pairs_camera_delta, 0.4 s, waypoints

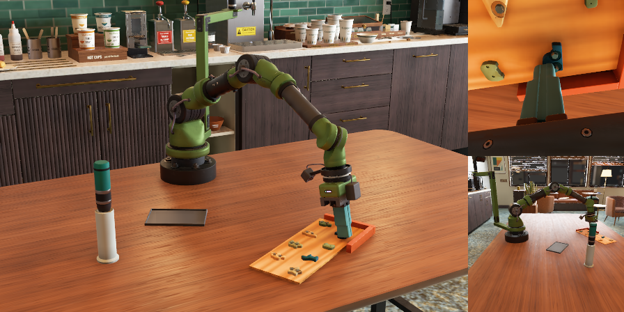R 253 173 1373, 16 98 15, 60 -21 77, 0. Camera 605, 0 -95 -30

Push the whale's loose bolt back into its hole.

position x=+12 y=-1 z=+15 rotation rx=+1.6 ry=+0.0 rz=-1.0 grip=+1
